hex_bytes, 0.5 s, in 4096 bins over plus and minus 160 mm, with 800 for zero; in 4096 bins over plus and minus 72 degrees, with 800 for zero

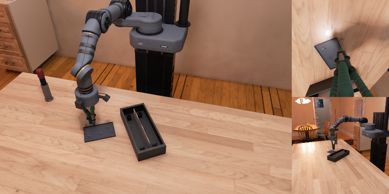R -266 848 828, 0 100 0, -60 0 80, 5. Base. Camera 886, 0 64 77, 100 1 0

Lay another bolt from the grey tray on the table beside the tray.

8288A58127FE7F8D30FFF800800800
